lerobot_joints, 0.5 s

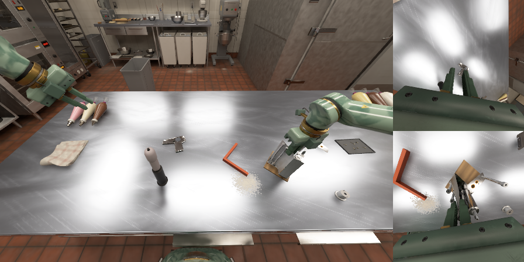R joints 108 66 -115 103 -116 88 2, 462 -379 146, 0 0 -100, 15 -99 0, 7. L joints 98 69 -76 87 -107 93 34, 558 399 309, 34 -32 -88, 61 -64 47, 19. Torso joints 305. Base. Head 0 46. Camera 159 0 582, 69 0 -72, 0 -100 0
{"right_j1.pos": 107.7, "right_j2.pos": 66.5, "right_j3.pos": -114.6, "right_j4.pos": 103.1, "right_j5.pos": -115.5, "right_j6.pos": 87.6, "right_j7.pos": 1.7, "right_grip.pos": 6, "left_j1.pos": 97.6, "left_j2.pos": 69.3, "left_j3.pos": -76.2, "left_j4.pos": 87.3, "left_j5.pos": -106.9, "left_j6.pos": 92.7, "left_j7.pos": 34.0, "left_grip.pos": 17, "t1.pos": 305.5, "forward.pos": 0.0, "left.pos": 0.0, "turn_left.pos": 0.0, "pan.pos": 0.0, "tilt.pos": 46.2}

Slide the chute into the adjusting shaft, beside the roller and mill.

{"right_j1.pos": 110.5, "right_j2.pos": 66.9, "right_j3.pos": -114.1, "right_j4.pos": 103.7, "right_j5.pos": -115.4, "right_j6.pos": 91.4, "right_j7.pos": -0.1, "right_grip.pos": 8, "left_j1.pos": 97.6, "left_j2.pos": 69.3, "left_j3.pos": -76.2, "left_j4.pos": 87.3, "left_j5.pos": -106.9, "left_j6.pos": 92.6, "left_j7.pos": 34.0, "left_grip.pos": 17, "t1.pos": 305.5, "forward.pos": 0.0, "left.pos": 0.2, "turn_left.pos": 0.0, "pan.pos": -0.1, "tilt.pos": 46.3}
